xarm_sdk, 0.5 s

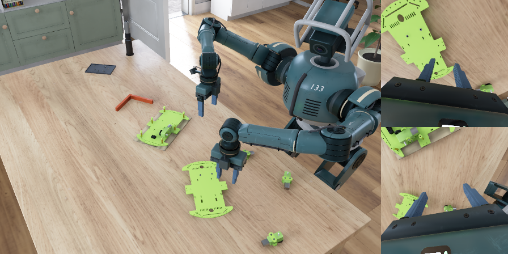R 389 -228 164, 0 1 -100, -92 -39 0, 88. L 516 70 94, 0 -1 -100, -50 87 -1, 46. Base. Camera 1114 764 1017, -43 -66 -61, -84 54 0
right.set_servo_cartesian([389.4, -228.2, 164.4, 180.0, 0.3, -67.2])
right.set_gripper_position(680)
left.set_servo_cartesian([516.5, 70.1, 93.9, -179.4, -0.5, -149.9])
left.set_gripper_position(353)
base.move(0.0, 0.0, 0.0)

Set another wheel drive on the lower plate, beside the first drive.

right.set_servo_cartesian([389.4, -228.3, 164.4, 180.0, 0.3, -67.2])
left.set_servo_cartesian([499.9, 60.4, 93.7, -179.1, 0.6, -160.1])
left.set_gripper_position(663)
base.move(0.0, 0.3, 0.0)
